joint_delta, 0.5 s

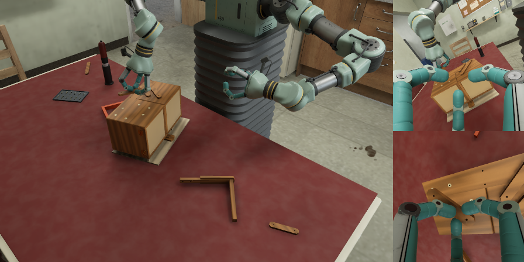R joints 106 6 -117 79 -113 85 72, 602 -38 233, 28 -17 -94, -86 39 -33, 15, tips 0 -13 129, 15 5 131, -16 5 131. L joints 41 79 -64 110 -14 59 141, 399 227 310, 19 -98 3, -98 -19 4, 34, tips 0 25 133, 22 -13 133, -22 -13 133. Torso joints 399. Base. Camera 1191 827 835, -58 -54 -61, -68 73 -1

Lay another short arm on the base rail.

R453502485489471468527486t500500500i493500496m508499496 L500500500500499500500501t500500500i500500500m500500500 B500500500
